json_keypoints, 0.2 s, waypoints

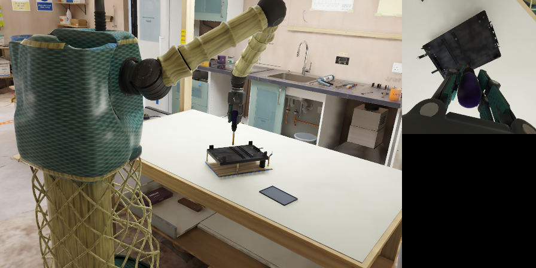R 628 -367 250, 1 1 -100, -7 100 1, 32. Base. Camera -1062 -978 800, 85 40 -34, 44 -90 4
{"arm": {"points": [627.7, -367.7, 369.5, 630.3, -392.9, 249.3, 626.5, -340.7, 249.7]}, "base": [0.0, 0.0, 0.000]}

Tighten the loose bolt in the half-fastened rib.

{"arm": {"points": [630.5, -367.1, 361.1, 632.1, -376.2, 241.0, 630.6, -356.1, 241.2]}}
